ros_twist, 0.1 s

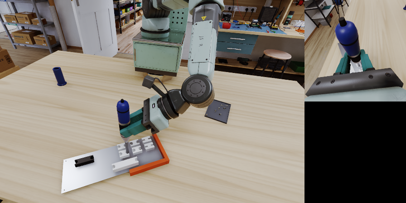R 598 25 901, 21 -80 -56, -97 -25 0, 32. Camera 897 161 1247, -77 -16 -61, -23 97 3

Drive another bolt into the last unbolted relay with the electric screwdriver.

twist: {linear: {x: 0.000, y: 0.000, z: 0.000}, angular: {x: 0.00, y: 0.00, z: 0.00}}
gripper: {position: 0.000}
